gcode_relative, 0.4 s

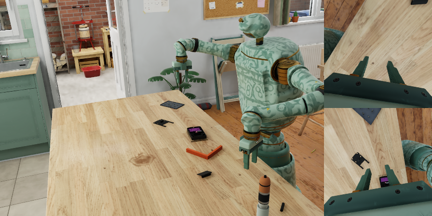R 445 -269 1011, 0 -1 -100, -100 9 0, 40. L 429 469 847, -1 -1 -100, 88 47 -1, 53. Base. Camera 1084 1467 1566, -26 -89 -37, -95 30 -6

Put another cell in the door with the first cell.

T2 G91 G1 X-10.4 Y91.4 Z-2.0 A0.1 B0.2 C7.7 S52.7
